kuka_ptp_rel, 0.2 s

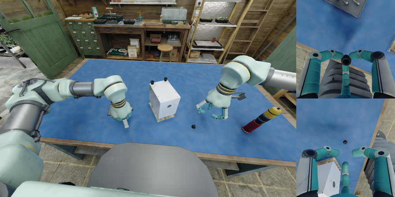R joints 100 55 -98 119 -118 106 56, 427 -264 155, 0 0 -100, -90 44 0, 34, tips 0 -25 132, 22 13 133, -22 12 133. L joints 80 41 -85 129 -135 115 19, 380 156 92, 0 0 -100, 86 -51 0, 16, tips 0 18 132, 14 -7 132, -13 -7 132. Torso joints 301. Base. Head 5 47. Camera 105 6 576, 68 6 -73, 9 -100 0

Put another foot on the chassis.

R: PTP_REL {A1 -4.57, A2 -1.53, A3 -1.35, A4 -0.08, A5 -3.01, A6 -4.31, A7 -1.21}
L: PTP_REL {A1 3.83, A2 -5.69, A3 1.52, A4 -4.57, A5 2.79, A6 2.61, A7 -0.06}
L: GRIP(1.2)
